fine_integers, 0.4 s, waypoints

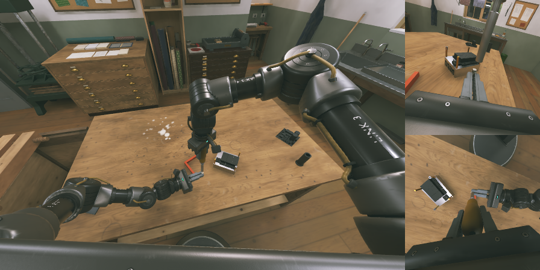R 458 15 308, 1 1 -100, -74 67 0, 34. L 456 22 107, 47 -87 -15, -88 -48 1, 4. Base. Camera 129 3 801, 66 2 -75, 3 -100 0
45762,1539,30801,-12753,28598,84,3416,45587,2223,10689,17050,-10082,14577,390,0,0,0

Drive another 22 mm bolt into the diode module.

46109,1433,28927,-12743,28561,30,0,45590,2153,10647,17047,-10082,14578,0,5,2,9
